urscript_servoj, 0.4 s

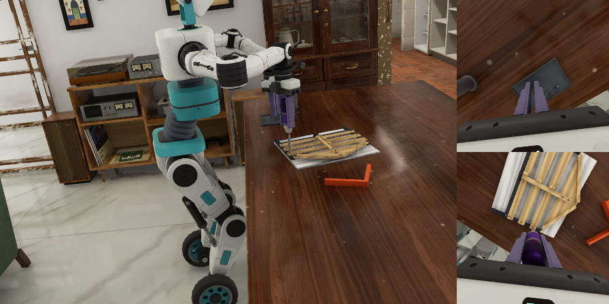R joints 92 82 -92 129 -90 90 32, 330 -343 140, 0 -1 -100, 27 -96 1, 35. L joints 84 35 -102 106 -100 76 -148, 421 134 32, 0 0 -100, -64 -76 0, 9. Torso joints 333. Base. Camera -128 -1794 663, 14 92 -37, 97 -20 -13
servoj([1.6035, 1.4390, -1.6016, 2.2576, -1.5666, 1.5760, 0.5519]) # right
rq_move(185) # right
servoj([1.4574, 0.6184, -1.7762, 1.8448, -1.7407, 1.3333, -2.5844]) # left
rq_move(237) # left
set_torso([0.333])
set_base([0.000, 0.000, 0.0000])

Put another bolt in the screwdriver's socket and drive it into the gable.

servoj([1.6006, 1.4289, -1.6031, 2.2451, -1.5616, 1.5765, 0.5500]) # right
rq_move(254) # right
servoj([1.4485, 0.6107, -1.7815, 1.8290, -1.7393, 1.3294, -2.6202]) # left
rq_move(217) # left
set_base([0.000, 0.000, -0.0002])
